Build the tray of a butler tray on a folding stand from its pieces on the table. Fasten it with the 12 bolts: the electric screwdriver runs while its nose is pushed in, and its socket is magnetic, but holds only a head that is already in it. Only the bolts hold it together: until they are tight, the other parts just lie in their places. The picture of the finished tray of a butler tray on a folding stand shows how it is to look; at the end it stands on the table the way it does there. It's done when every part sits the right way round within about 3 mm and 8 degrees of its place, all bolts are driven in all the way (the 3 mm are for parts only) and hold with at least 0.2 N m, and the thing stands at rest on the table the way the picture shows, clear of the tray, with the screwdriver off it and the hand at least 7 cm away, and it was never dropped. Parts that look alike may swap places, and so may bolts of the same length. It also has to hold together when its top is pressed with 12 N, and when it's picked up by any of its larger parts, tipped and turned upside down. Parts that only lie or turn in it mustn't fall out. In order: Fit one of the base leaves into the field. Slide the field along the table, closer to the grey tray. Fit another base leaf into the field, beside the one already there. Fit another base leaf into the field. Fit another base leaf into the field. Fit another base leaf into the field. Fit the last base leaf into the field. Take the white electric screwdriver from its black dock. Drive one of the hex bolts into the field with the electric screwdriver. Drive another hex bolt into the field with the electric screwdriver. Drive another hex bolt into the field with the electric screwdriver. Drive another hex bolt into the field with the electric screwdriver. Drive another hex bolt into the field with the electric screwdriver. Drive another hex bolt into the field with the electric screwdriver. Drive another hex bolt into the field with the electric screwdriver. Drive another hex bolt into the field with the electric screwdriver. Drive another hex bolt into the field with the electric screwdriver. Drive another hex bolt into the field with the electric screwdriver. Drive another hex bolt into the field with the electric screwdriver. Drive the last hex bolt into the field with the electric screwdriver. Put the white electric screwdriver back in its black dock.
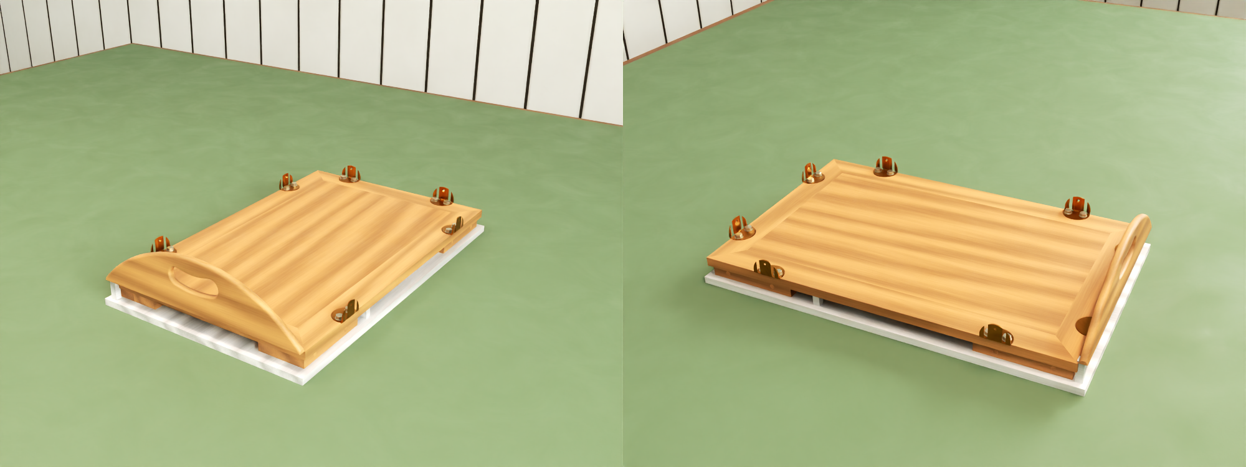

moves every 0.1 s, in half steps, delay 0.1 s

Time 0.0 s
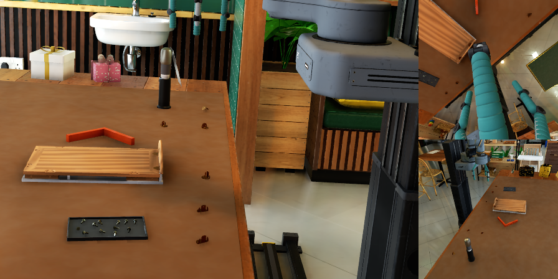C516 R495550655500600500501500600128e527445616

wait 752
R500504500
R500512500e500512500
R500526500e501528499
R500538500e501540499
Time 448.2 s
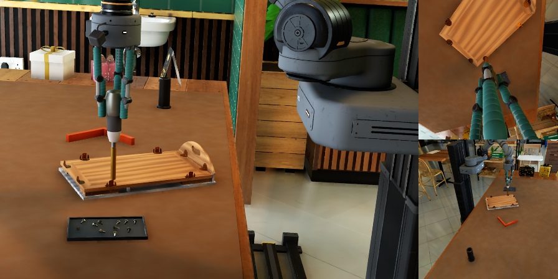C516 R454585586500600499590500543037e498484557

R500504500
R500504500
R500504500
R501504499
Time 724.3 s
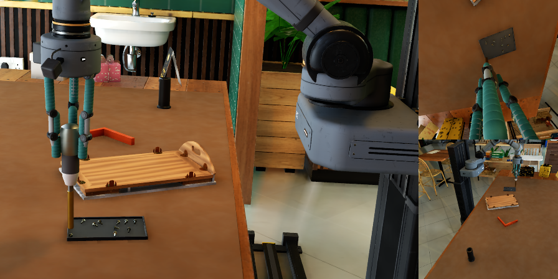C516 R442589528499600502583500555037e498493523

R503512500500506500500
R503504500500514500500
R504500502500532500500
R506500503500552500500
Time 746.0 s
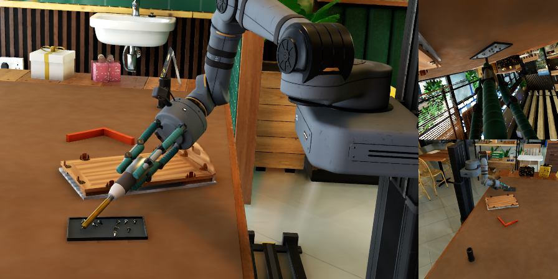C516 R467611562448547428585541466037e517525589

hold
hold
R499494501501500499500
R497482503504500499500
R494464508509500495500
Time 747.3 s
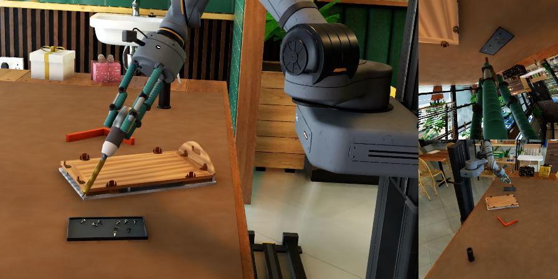C516 R459588570463577448593529478037e514495569

R470468517529500481500
R467472517529500481500
R467480515527500482500
R466486513527500482500
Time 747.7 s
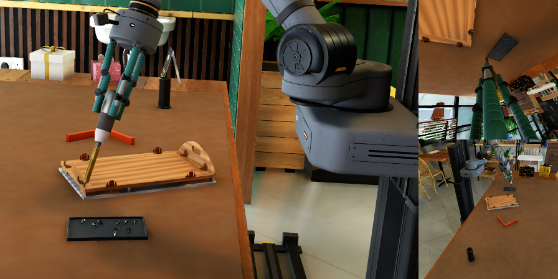C516 R453581573477592467597519484037e509490560

R463492513527500482500
R463496516527500482500
R464502520526502484500
R468502527523502487500
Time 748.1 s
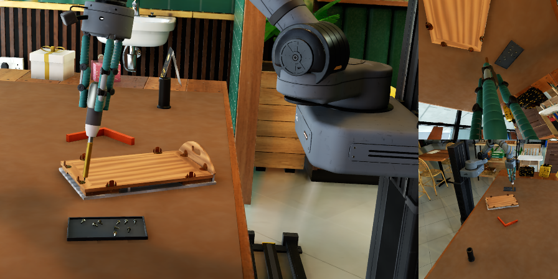C516 R445579577491599487599507487037e500491555

R475504532516500491500
R482504533510500493500
R489502532
R494500522
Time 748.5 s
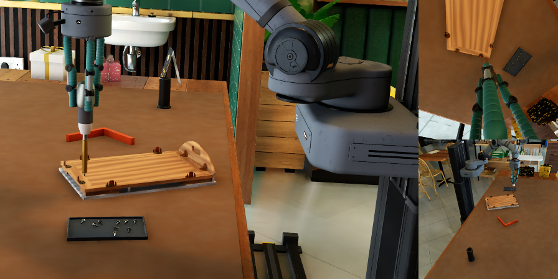C516 R439580583500600501599500486037e491495556

hold
R500498500501498501500
hold
hold
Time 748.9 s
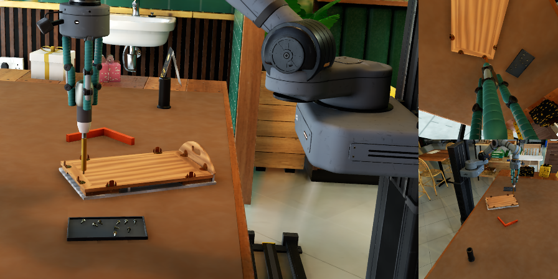C516 R438580586500600501599500487037e490496558

hold
hold
hold
hold
hold
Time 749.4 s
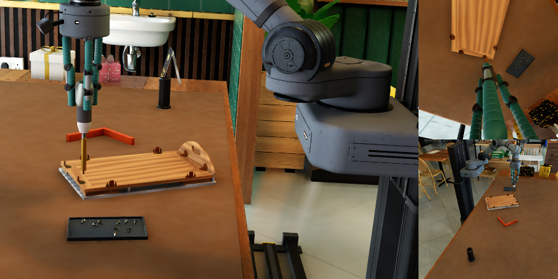C516 R438581586500600502599500487037e490496557

hold
hold
hold
hold
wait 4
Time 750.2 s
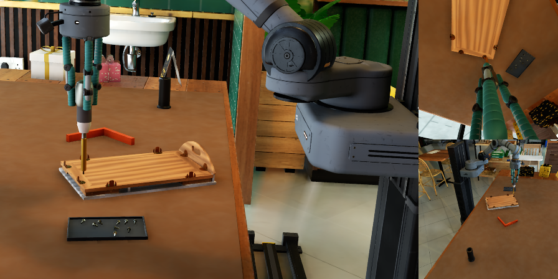C516 R438581586500600502599500487037e490496557

hold
hold
hold
hold
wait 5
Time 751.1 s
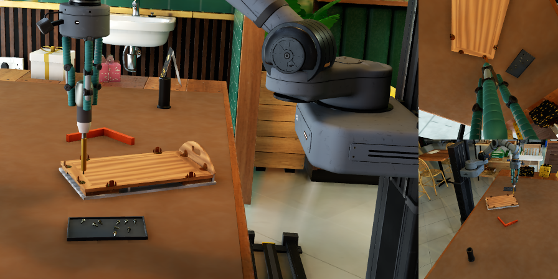C516 R438581586500600502599500487037e490496557

hold
hold
hold
hold
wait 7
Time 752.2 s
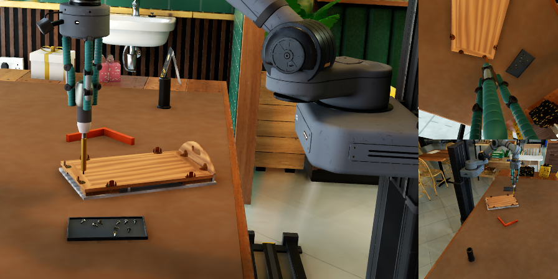C516 R438581586500600502599500487037e490496557

hold
hold
hold
hold
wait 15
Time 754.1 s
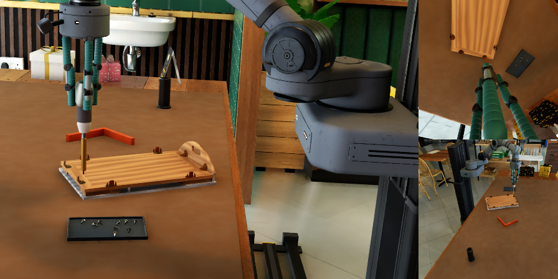C516 R438581586500600502599500487037e490496557

hold
hold
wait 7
R500502500
R500506500e497512497
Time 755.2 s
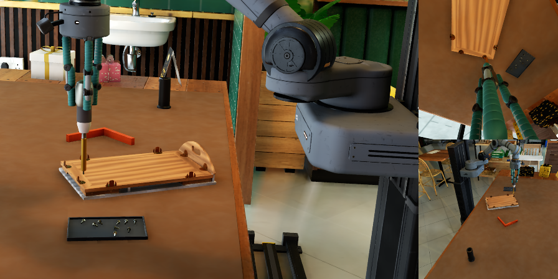C516 R438581586500600502599500487037e490496557

R499508499
R499508499
R500510500
R501508499
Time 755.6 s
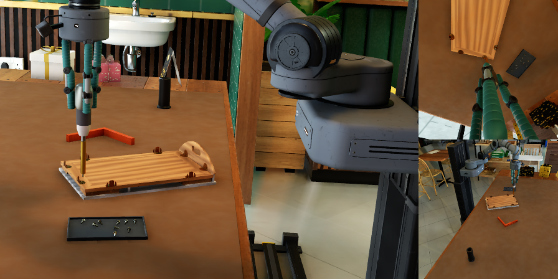C516 R438582586500600502599500487037e489498557

R501508499
R499506499
R499504499
R499502499
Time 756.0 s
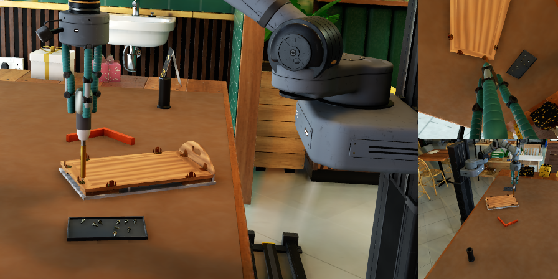C516 R438585586500600502599500487037e489499557

R499502499
R500504500
R500506500
R501506501
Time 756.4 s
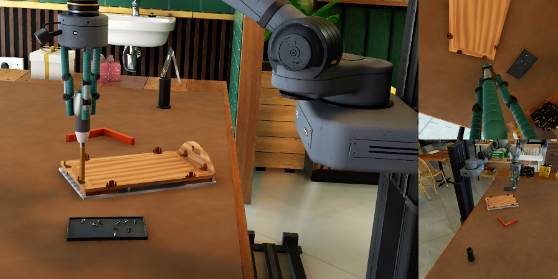C516 R438586585500600502599500487037e489500557

R501508501
R499510501
hold
hold
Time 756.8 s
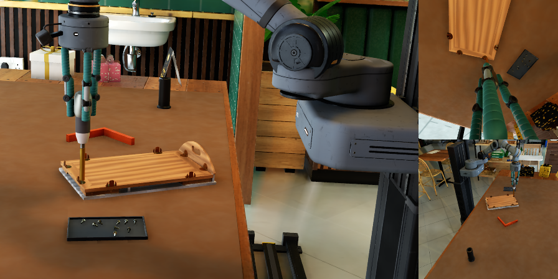C516 R438586585500600501599501487037e489500557

hold
hold
hold
hold
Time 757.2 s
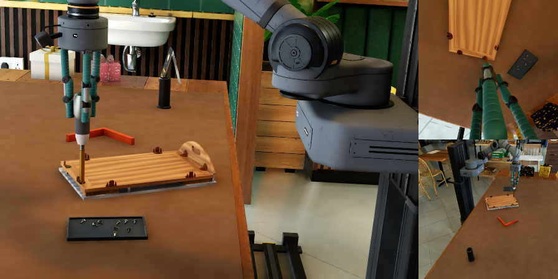C516 R437587586500600502599501487037e489500557

hold
hold
hold
hold
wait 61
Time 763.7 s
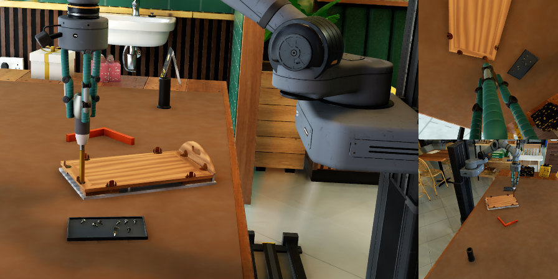C516 R437587586500600502599501487037e489500557

hold
hold
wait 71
R500504500
R499506501
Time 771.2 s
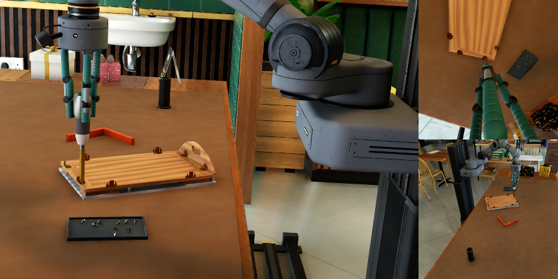C516 R437587586500600502599501487037e489500557

hold
R499506501
R500508500
R500510500
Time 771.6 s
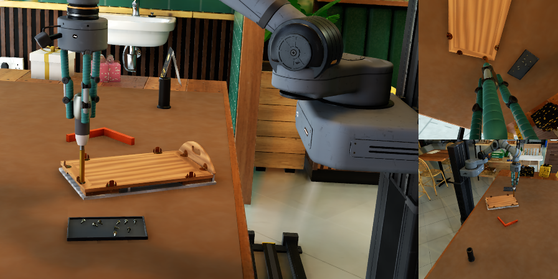C516 R437587586500600501599500487037e488501557

hold
R500508500
hold
R499508499
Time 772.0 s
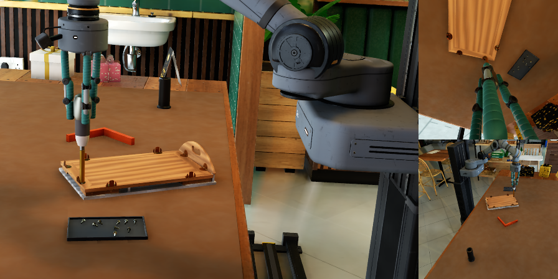C516 R437588586500600502599501487037e488501557

hold
hold
hold
hold
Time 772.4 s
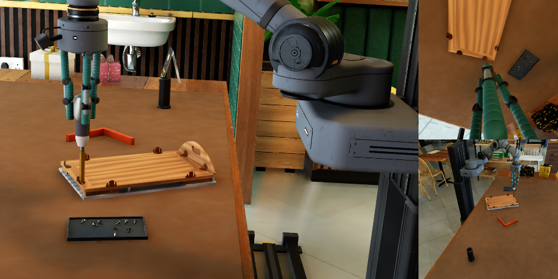C516 R437588585500600502599501487037e488501557

R500508500
R500510500
hold
R501510501
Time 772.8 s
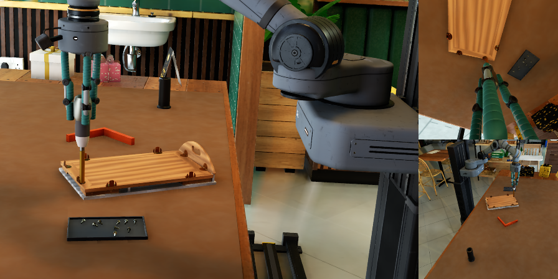C516 R438588586499600502599501487037e488501557

hold
hold
hold
hold
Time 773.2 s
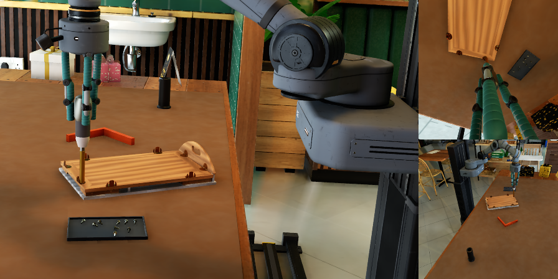C516 R438588586499600501599501487037e489501557

hold
hold
hold
hold
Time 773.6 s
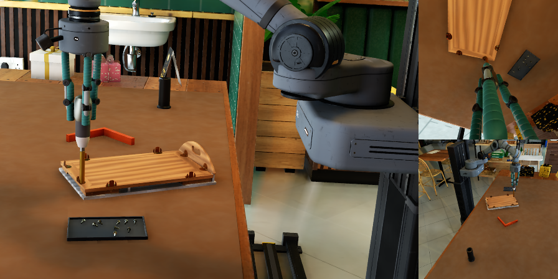C516 R438588586499600501599501487037e489501557

hold
hold
hold
R500506500500502497500
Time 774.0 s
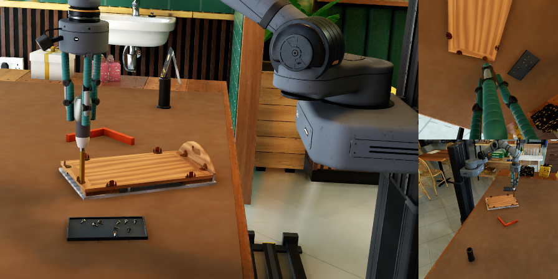C516 R438589586499600502599501488037e489501557

hold
hold
hold
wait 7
R500498500
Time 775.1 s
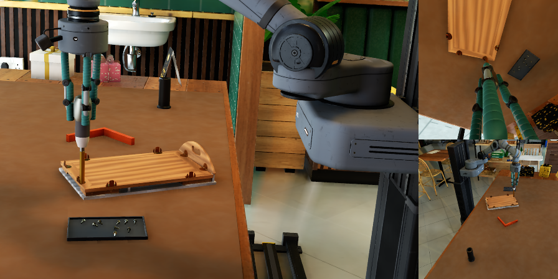C516 R437588586500600502599501487037e488501557

R500492500
R500494500501498499500
R501494501500494500500
R501494501500492500500
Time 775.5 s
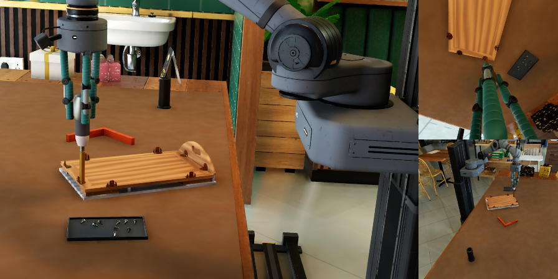C516 R437588585500600502599500488037e488501557

R501492501500492500500
R503494500501500499500
R501494499501504499500
hold
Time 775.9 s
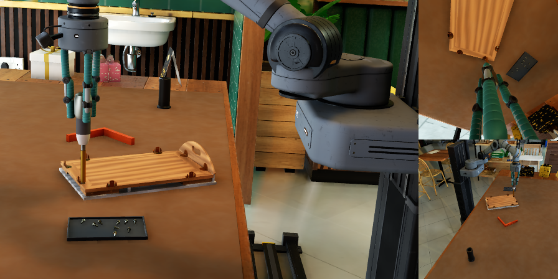C516 R438587586501600502600500490037e488500557

R500494500500498500500
hold
hold
hold
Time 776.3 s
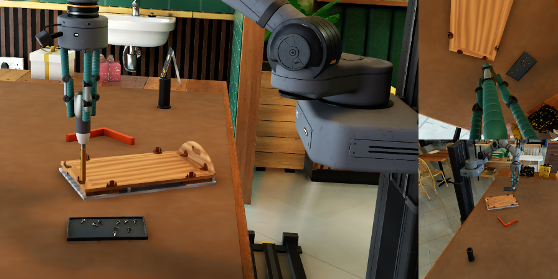C516 R438586586501600502600500491037e488500557

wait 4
R500494500
R501488501
R504480502
R506474503
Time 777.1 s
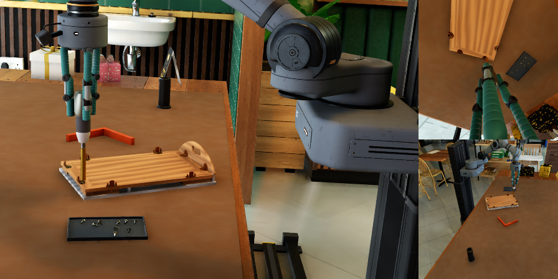C516 R438585586501600502600500491037e489499557

R506474503
R504476504
R504484504
hold
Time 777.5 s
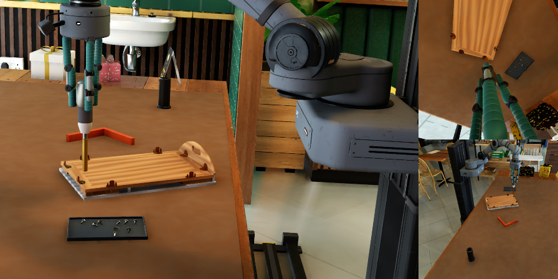C516 R439580586500600502600500491037e490497557

hold
hold
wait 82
R500498497500498500500
R503498492500490500500
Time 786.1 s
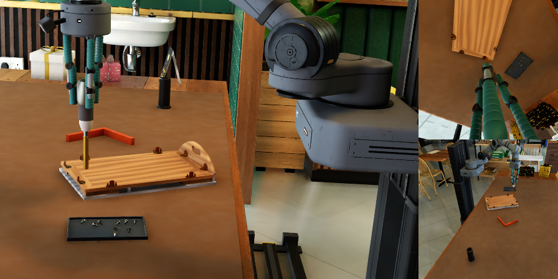C516 R439580587501600502600500491037e490496557

R503496483501480501500
R508494471501468501500
R510494458500456500500
R512492448499444499500
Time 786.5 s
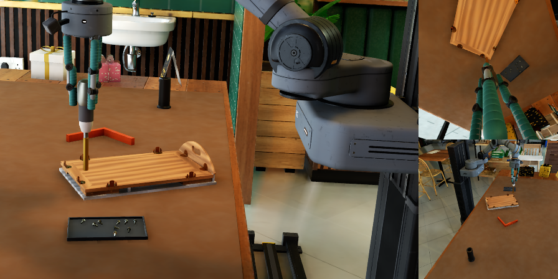C516 R440579582499600502599501510037e492494554

R510490447499436499500
R512488445499432499500
R513488444500432500500
R514492445500434500500e522488465
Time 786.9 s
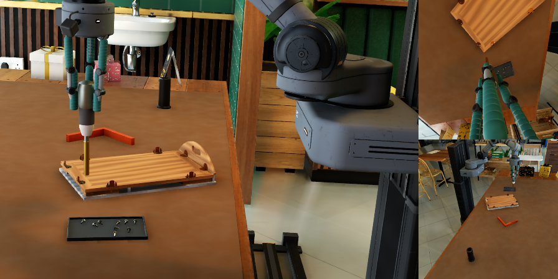C516 R442577570499600502583500556037e496490547

R516496444499434499500
R516502444499432499500
R515506442500432500500
R516512444500434500500
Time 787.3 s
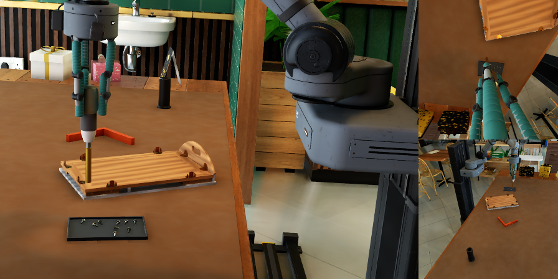C516 R445578558498600501545500589037e500487540

R514516445499436499500
R511518451499442499500
R510518461500454500500
R508514471500468500500
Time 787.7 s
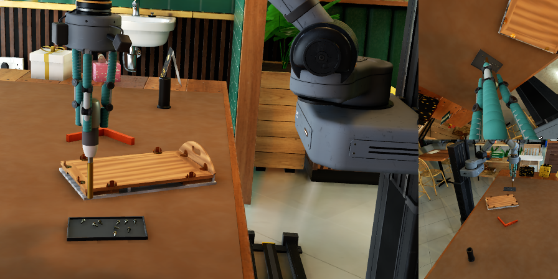C516 R448582547498600500501500600037e503486534

R508508482500480500500
R504504493
hold
R500498500
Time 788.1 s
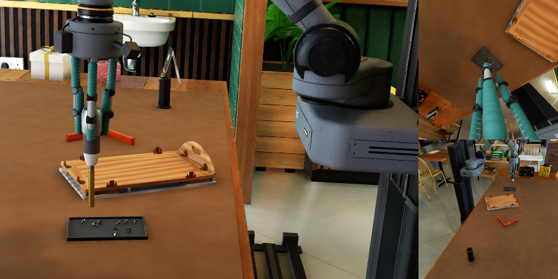C516 R449584543498600499488500599037e503485532

hold
hold
R500498500500498500500
hold
hold
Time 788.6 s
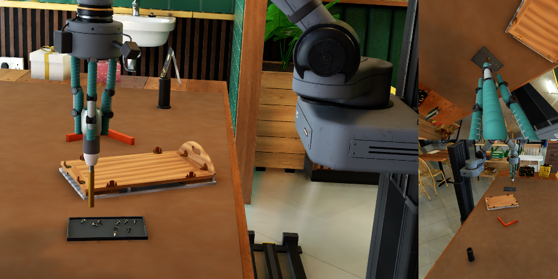C516 R449584543498600499487500599037e503486532

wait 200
R504506499
R507516496
R509524495
R509526495
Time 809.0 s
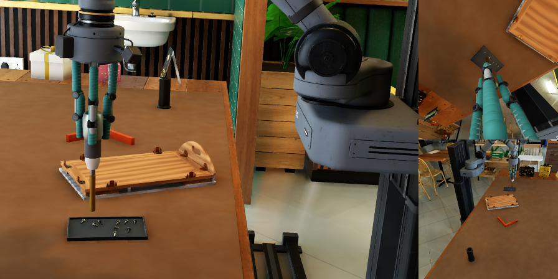C516 R450586543498600499488500599037e503486532

R504522496
R503516497
R500510500
R499506501
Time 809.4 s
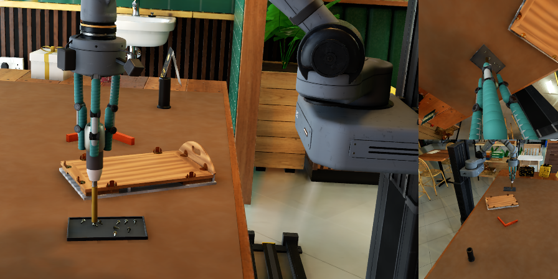C516 R451591542498600499488500599037e502488532

hold
hold
hold
hold
hold
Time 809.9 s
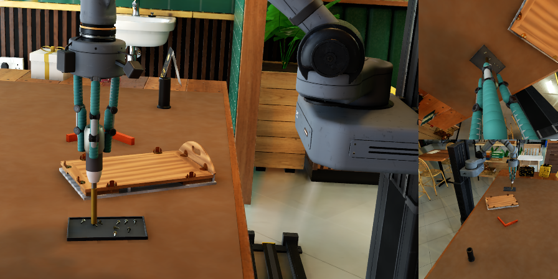C516 R451592542498600499488500599037e502488532

hold
hold
hold
R500500500
hold
R501502501
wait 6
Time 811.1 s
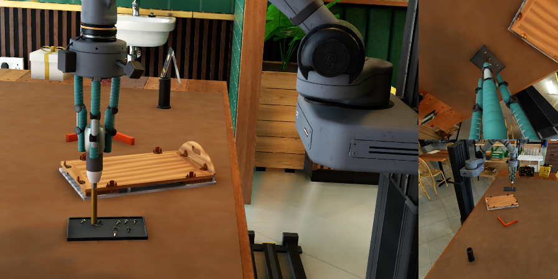C516 R451592542498600499488501599037e502488532

hold
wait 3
R500502500
hold
R499504499500506500500
